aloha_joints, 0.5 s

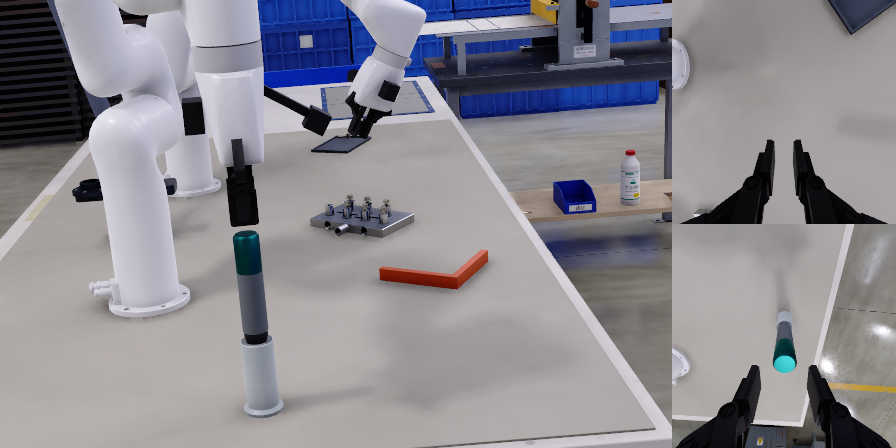R joints -20 -11 -41 119 -8 69 -62, 252 -718 265, 0 0 -100, 9 -100 0, 50. L joints 10 15 -18 121 -1 71 112, 436 393 99, -45 4 -89, 78 50 -37, 20. Camera 347 -1870 588, 1 95 -30, 100 -3 -7
[0.183, 0.260, -0.314, 2.106, -0.020, 1.240, 1.958, 0.22, -0.347, -0.189, -0.710, 2.083, -0.137, 1.211, -1.089, 0.56]

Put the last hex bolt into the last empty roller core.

[0.139, 0.388, -0.445, 2.009, -0.225, 1.256, 2.130, 0.22, -0.347, -0.189, -0.710, 2.083, -0.136, 1.211, -1.090, 0.56]
